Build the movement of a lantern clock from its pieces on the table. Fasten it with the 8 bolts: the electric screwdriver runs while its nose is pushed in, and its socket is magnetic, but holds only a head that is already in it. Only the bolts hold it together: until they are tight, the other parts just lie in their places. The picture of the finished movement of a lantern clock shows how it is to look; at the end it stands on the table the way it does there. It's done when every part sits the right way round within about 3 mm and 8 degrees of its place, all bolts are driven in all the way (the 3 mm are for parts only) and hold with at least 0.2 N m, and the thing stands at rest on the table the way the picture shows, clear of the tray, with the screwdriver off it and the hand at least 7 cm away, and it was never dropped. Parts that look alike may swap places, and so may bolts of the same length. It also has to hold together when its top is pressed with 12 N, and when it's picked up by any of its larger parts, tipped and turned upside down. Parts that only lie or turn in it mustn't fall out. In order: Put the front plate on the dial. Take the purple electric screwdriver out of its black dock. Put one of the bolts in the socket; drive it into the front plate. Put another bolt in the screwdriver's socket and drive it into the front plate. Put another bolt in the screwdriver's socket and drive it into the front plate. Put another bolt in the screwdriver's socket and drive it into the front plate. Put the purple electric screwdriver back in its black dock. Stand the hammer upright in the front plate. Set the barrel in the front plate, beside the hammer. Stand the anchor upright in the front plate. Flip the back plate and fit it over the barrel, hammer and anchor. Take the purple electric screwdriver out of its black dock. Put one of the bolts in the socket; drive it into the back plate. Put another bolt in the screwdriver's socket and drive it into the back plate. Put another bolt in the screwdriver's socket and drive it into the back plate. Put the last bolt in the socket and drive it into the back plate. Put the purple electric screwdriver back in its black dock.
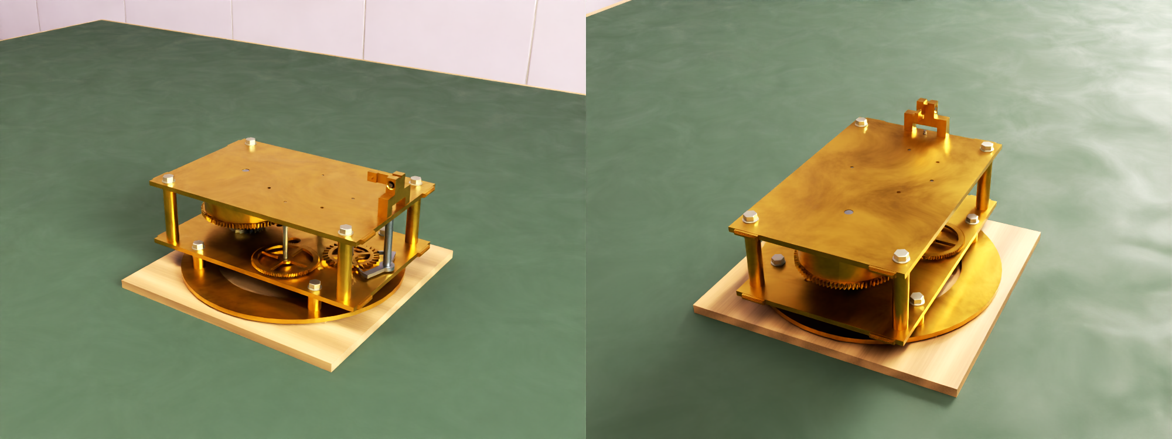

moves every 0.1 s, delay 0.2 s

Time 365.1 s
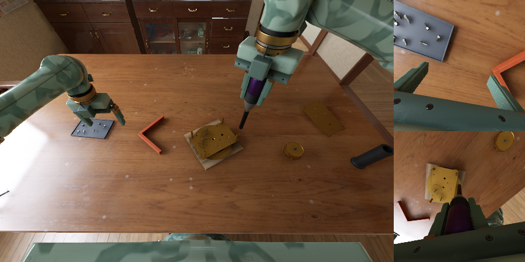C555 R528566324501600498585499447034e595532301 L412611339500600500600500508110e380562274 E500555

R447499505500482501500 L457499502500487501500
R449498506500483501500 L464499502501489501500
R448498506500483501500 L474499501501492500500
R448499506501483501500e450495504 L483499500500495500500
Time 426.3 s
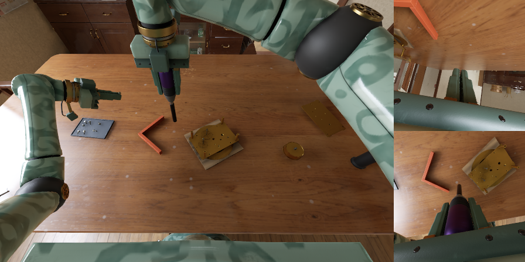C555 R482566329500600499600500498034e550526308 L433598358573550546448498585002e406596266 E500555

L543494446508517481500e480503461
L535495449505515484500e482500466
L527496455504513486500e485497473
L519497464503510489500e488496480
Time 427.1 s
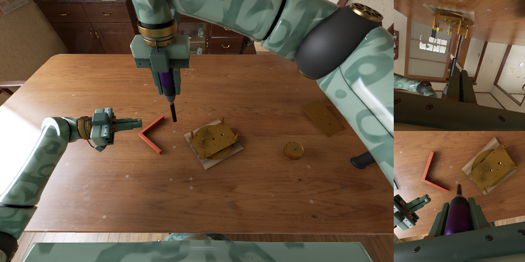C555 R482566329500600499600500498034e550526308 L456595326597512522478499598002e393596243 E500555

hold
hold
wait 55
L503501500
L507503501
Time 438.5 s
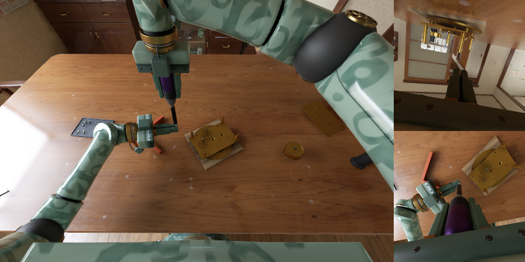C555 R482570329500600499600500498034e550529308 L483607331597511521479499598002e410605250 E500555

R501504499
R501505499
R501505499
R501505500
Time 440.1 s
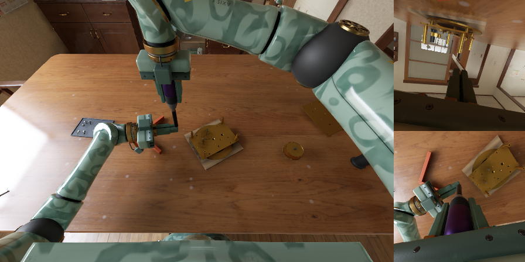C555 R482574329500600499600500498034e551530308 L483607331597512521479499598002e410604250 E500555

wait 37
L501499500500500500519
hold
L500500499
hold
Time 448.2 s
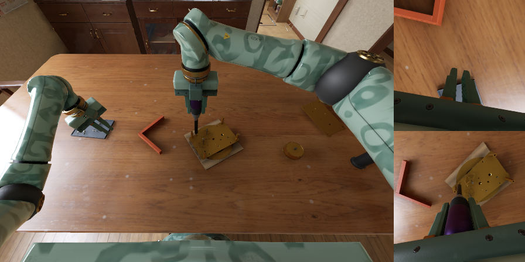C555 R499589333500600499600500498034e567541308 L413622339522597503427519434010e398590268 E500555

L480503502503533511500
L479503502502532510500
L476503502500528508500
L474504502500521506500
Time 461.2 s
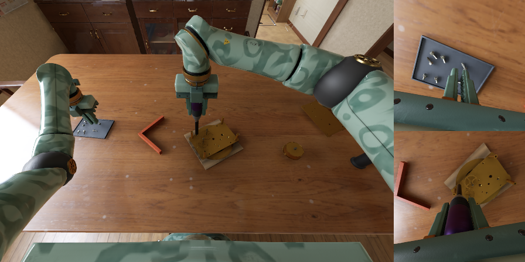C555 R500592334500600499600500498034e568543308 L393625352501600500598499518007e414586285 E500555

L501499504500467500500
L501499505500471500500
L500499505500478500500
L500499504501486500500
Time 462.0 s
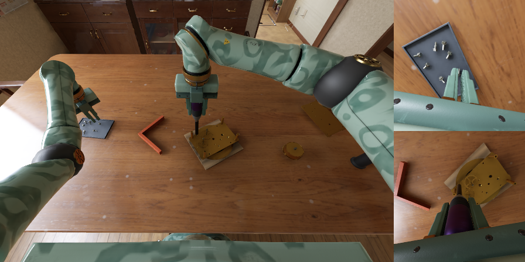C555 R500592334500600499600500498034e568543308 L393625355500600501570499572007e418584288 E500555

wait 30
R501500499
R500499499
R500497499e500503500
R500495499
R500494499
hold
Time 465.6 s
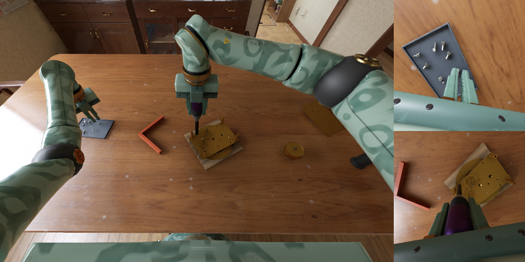C555 R500591333500600499600500498034e568543308 L393625355500600501570499571007e418584288 E500555

R500497498
hold
hold
hold
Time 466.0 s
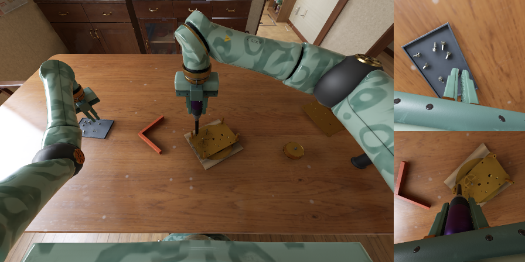C555 R500590333500600499600500498034e568542308 L393625355500600501570499571007e418584288 E500555

hold
hold
hold
hold
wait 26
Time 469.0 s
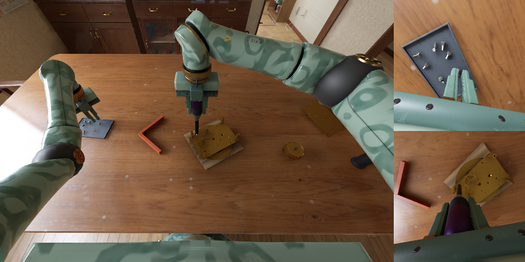C555 R500590333500600499600500498034e568542308 L393625355500600501570499571007e418584288 E500555

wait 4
R500499500
R500500500
R500501499
R500502499
R500502499
R500502499
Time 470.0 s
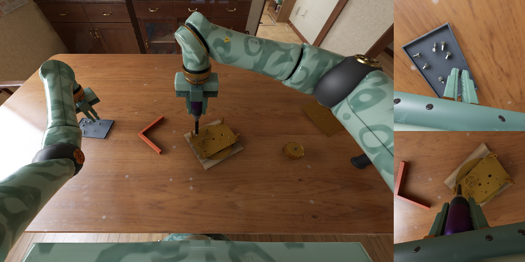C555 R500590333500600499600500498034e568543308 L393625355500600501570499571007e418584288 E500555

R500501499
R501500500
hold
hold
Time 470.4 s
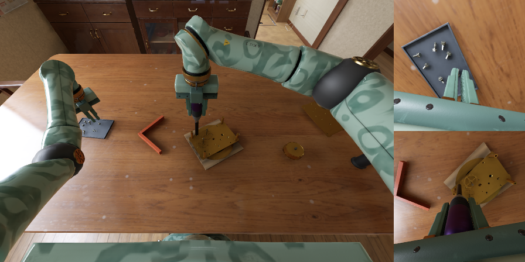C555 R500592333500600499600500498034e568544308 L393625355500600501570499571007e418584288 E500555

R500498500
R499498500
R499498499
hold
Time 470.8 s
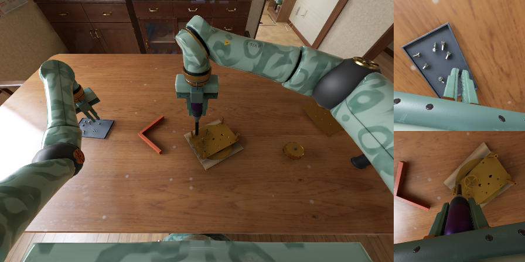C555 R500592333500600499600500498034e568544308 L393625355500600501570499571007e418584288 E500555

hold
hold
R501499499
R501498499
R501498499
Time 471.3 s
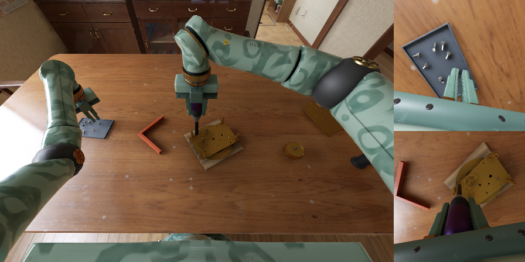C555 R500592333500600499600500498034e568543308 L393625355500600501570499571007e418584288 E500555

R501498500
hold
R500499500
hold
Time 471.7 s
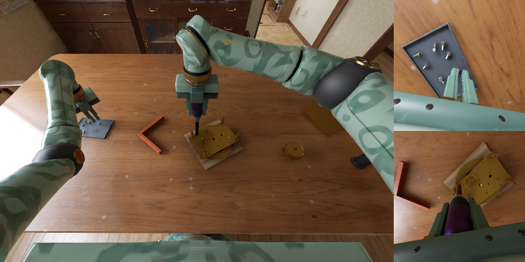C555 R500592333500600499600500498034e568543308 L393625355500600501570499571007e418584288 E500555

R500499499
R500499499
hold
hold
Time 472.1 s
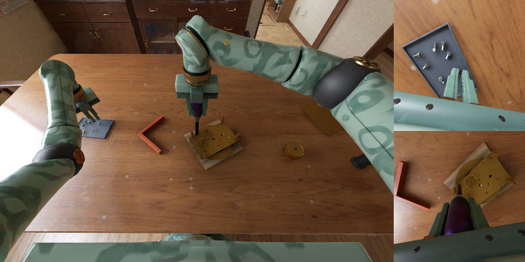C555 R500592333500600499600500498034e568544308 L393625355500600501570499571007e418584288 E500555

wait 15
R500499499
hold
R500500499
R501501500
hold
R500500500
hold
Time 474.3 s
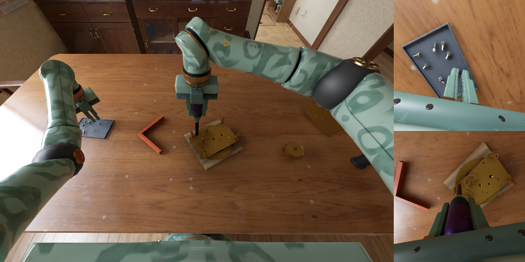C555 R500592333500600499600500498034e568544308 L393625355500600501570499571007e418584288 E500555

hold
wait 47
R500499499 L500501499
R500500499 L500503499500501500500
R500501500 L499506499500502500500
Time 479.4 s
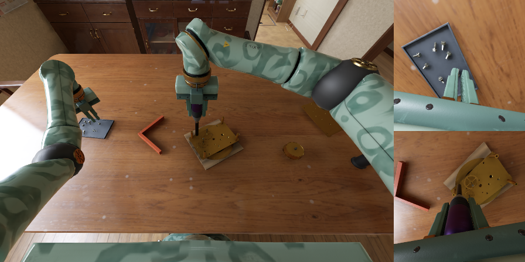C555 R500593333500600499600500498034e568544308 L393625355500600501570499571007e418584288 E500555

R500502500 L499508499500502500500
R500503499 L499509500500502501500
R500503499 L499508500
R500503499 L499506500500501500500
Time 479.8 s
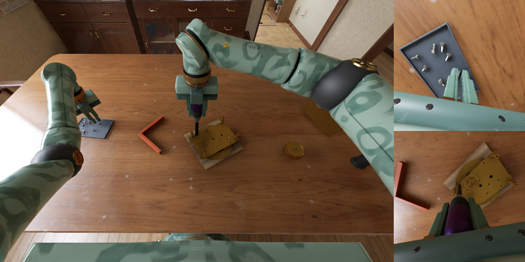C555 R500593334500600499600500498034e568544308 L393628355500600501572499570007e417584288 E500555

L500503500
R500503499
L501501500500500500493
R501503500
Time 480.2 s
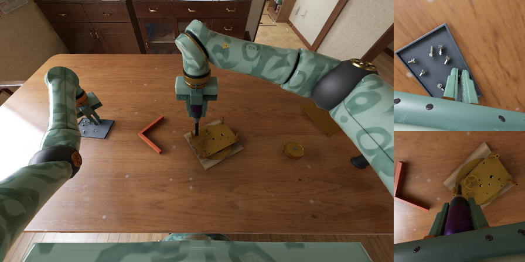C555 R500593333500600499600500498034e568544308 L392630355500600500573500569007e417584287 E500555

R501504500 L500501500
hold
hold
L500499500
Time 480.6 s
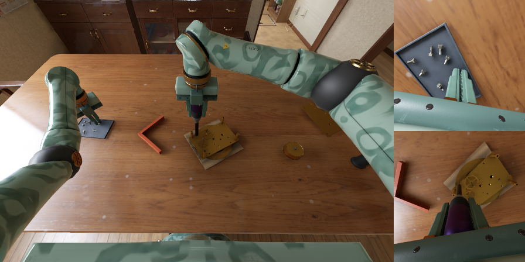C555 R500594334500600499600500498034e568545308 L392630355500600500573500569003e417584288 E500555

L500497500
R500503499 L500493499
L500490499
L500490500
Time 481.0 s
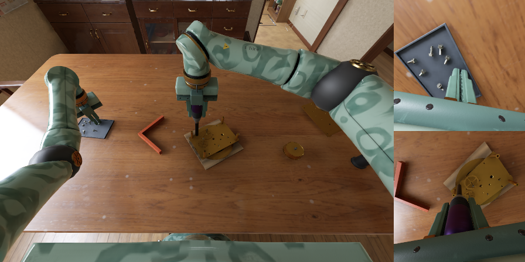C555 R500594333500600499600500498034e568545308 L393630355500600500573500569003e417584288 E500555

R500503500 L500491500
R500504500 L500494500
hold
hold
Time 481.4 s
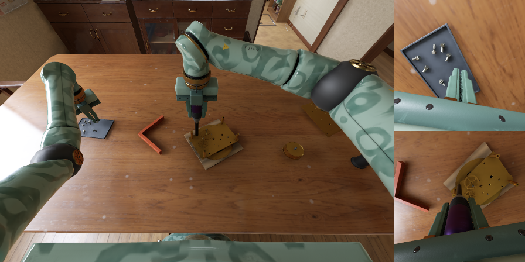C555 R500594334500600499600500498034e567545308 L393626355500600501573500569003e418584288 E500555

R501504500
hold
R501504499
hold
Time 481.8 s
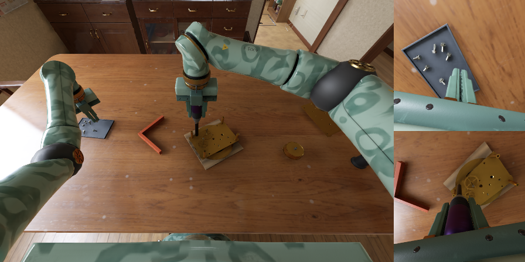C555 R500595334500600499600500498034e568545308 L393625355500600500573500569002e418583289 E500555

R500504499
hold
R500504499
hold
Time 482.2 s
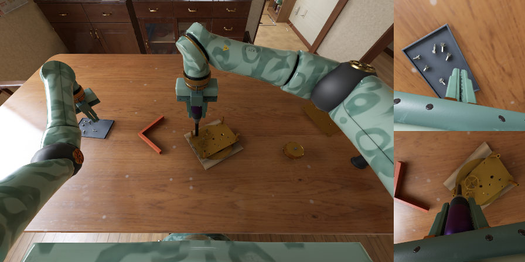C555 R500595333500600499600500498034e568545308 L393625355500600500573500569002e418583288 E500555

hold
hold
hold
hold
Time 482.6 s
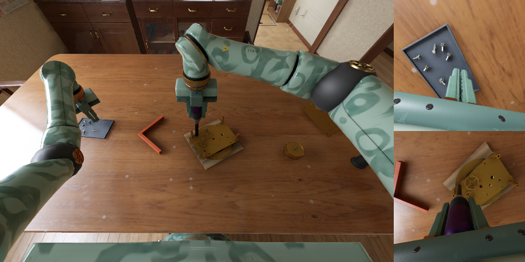C555 R500595333500600499600500498034e568545308 L392625355500600500573500569002e418583288 E500555

hold
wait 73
Le489498496
Le480497493
Le476496492
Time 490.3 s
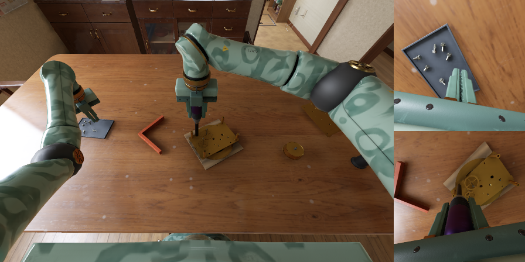C555 R500595333500600499600500498034e568545308 L393625355499600500573500569002e416583288 E500555

L500500500e477495493
Le477492493
Le477490494
Le478488495
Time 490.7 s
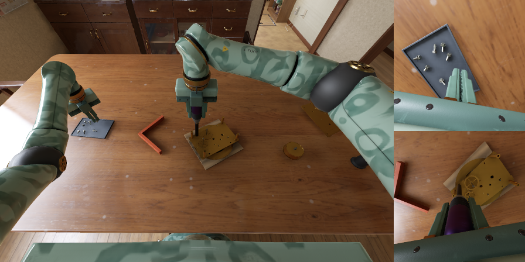C555 R500595333500600499600500498034e568545308 L392626355499600500573501569002e409582286 E500555

Le479487495
Le480485496
R501503499 L503499499501499498500
R501502499 L509498497501497495500e491497495
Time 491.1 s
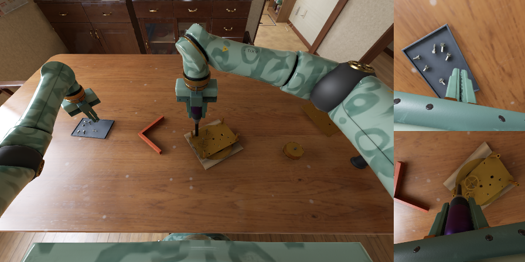C555 R500595334500600499600500498034e568545308 L392626355499600500573500569002e400577284 E500555

R501500499 L518497495501494492500
R501497500 L526496493501492488500
R501492500 L535494491501490484500
R500485500 L542493490501487481500
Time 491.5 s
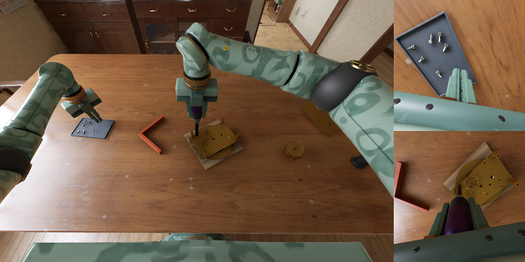C555 R500594333500600499600500498034e568545308 L398625354507600502568494573002e396576281 E500555

R499476499 L546491489501487480500
R498473498 L545491489500487479500
R493471498e493485502 L544491489499488479500
R487469497 L546491488498488478500
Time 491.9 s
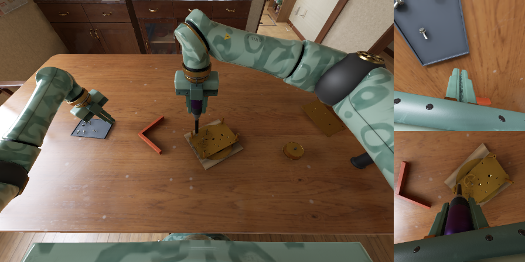C555 R500588334500600499600500498034e568541308 L415622350532594507550477583002e394580275 E500555

R480469494 L547490488497488477500e507518483
R475470492 L546489489496488477500
R473473492 L544490489496489478500
R475477493 L542491488495490479500
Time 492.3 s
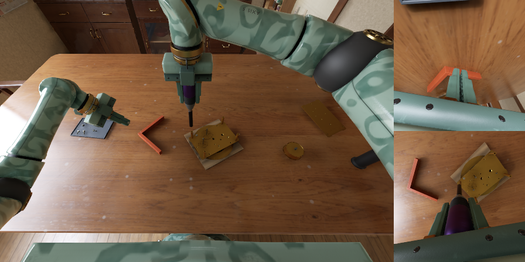C555 R492574332500600499600500498034e560532309 L437618344561578513522468592002e395588267 E500555

R480482496 L541491488494491479500e515520483
R487487497 L543491488494492478500
R493492497 L544491489494492478500
L542490489493493478500
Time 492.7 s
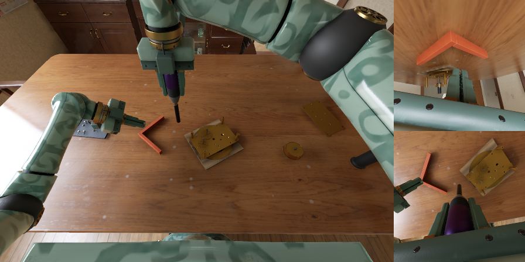C555 R484567330500600499600500498034e553527308 L452615340578560516502471596002e399594262 E500555

L541489489492494478500e526519485
L542488488492495478500
L540488488492496479500
L534489489493497482500
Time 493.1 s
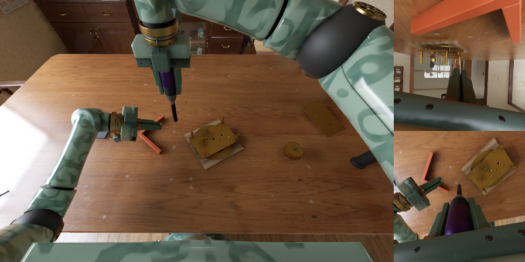C555 R483566329500600499600500498034e551525308 L472610335593532520484486598002e411604253 E500555

L525492491495498486500
L516495494497499491500e517507493
L508497497499500495500
hold
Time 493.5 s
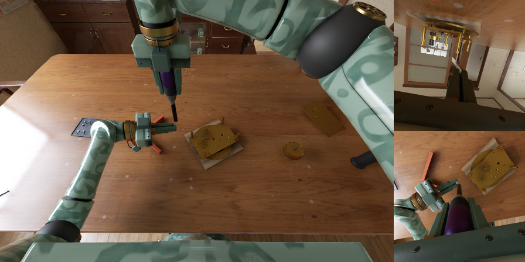C555 R483566329500600499600500498034e551525308 L483607331597514521479498598002e418608249 E500555

L501500499
hold
hold
hold
hold
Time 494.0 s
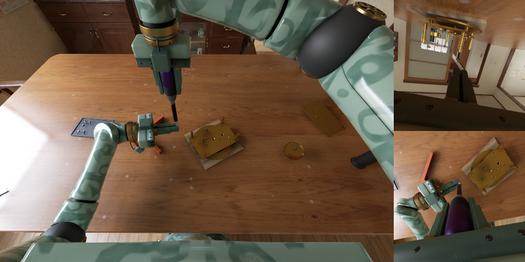C555 R483566329500600499600500498034e551525308 L484606331597512521479499598002e421609248 E500555

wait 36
R500501500
R500504500
R501507500
R501510500
R501510500
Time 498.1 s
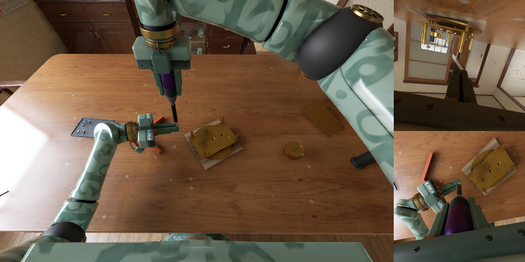C555 R483567330500600499600500498034e551526308 L484606331597512521479499598002e421609248 E500555

R501508500 L500499499
R501505500
R501504500
R500504500
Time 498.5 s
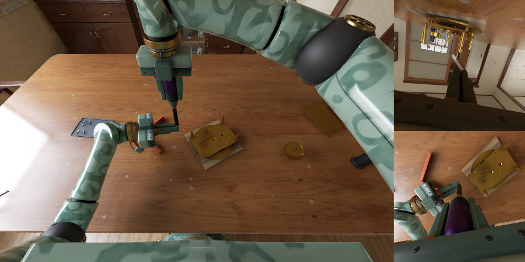C555 R483572330500600499600500498034e551529308 L484606331597512521479499598002e421609248 E500555

R500505500
R500505499e500508500
R501505500 L500497500500500499500
R501504500
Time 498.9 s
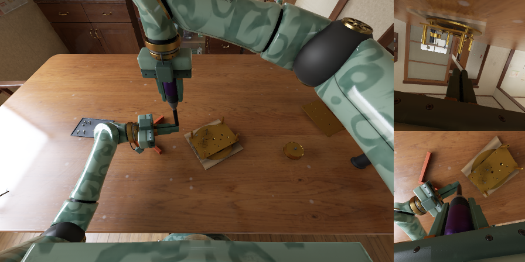C555 R483573330500600498600500498034e551530308 L484607331597512521479499598002e421609248 E500555

R500504500
hold
hold
hold
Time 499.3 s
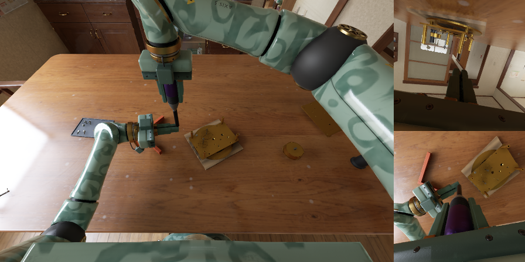C555 R483574330500600499600500498033e551532308 L484607331597512521479499598003e421609249 E500555

R500501499
R500499499
R499498499 L500497499
hold
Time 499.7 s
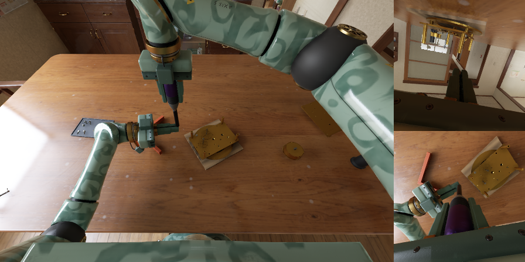C555 R483574330500600499600500498033e551532308 L484607331597512521479499598003e421609249 E500555

R499499499
R500499499
hold
hold
hold
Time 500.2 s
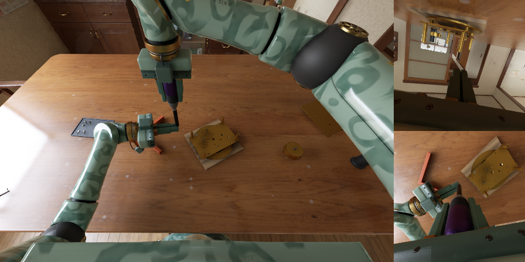C555 R483573330500600499600500498033e551531308 L484606331597512521479499598002e421609248 E500555

hold
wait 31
L501499499500500500520
hold
L500500500
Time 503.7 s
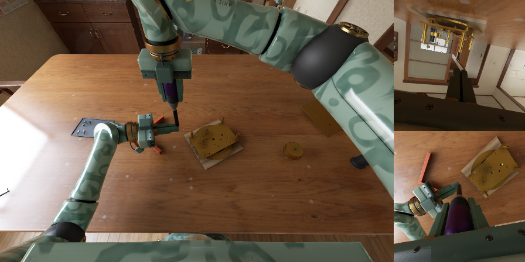C555 R483573330500600499600500498033e551531308 L484607331597512521479499598002e421609248 E500555

hold
hold
R500498499 L498499498
L494499498
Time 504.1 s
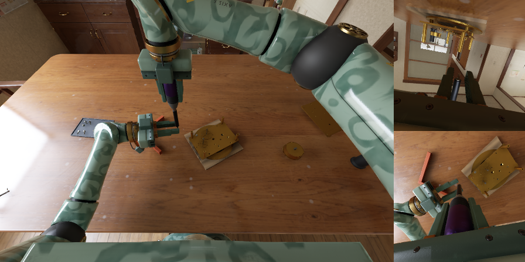C555 R483574330500600499600500498033e551531308 L484606331597512521479499598022e421609249 E500555

R500496499 L487499498501500502500
R500494499 L480500499502501504500
R506492499 L471503501503501509500
R514492498 L463505504505502515500e472489507
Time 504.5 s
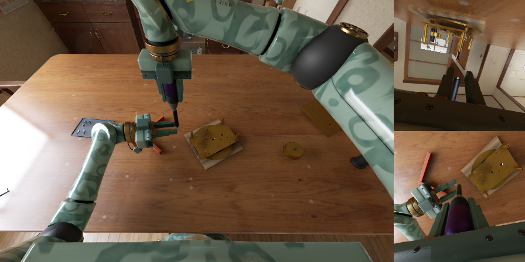C555 R483573330500600499600500498033e551531308 L481606331597513521479499598022e419608248 E500555

R525496497 L457507507507503520500
R533500496 L454509510508505524500
R541504496 L453511510508506525500e471479516
R546507495 L454511510507506523500
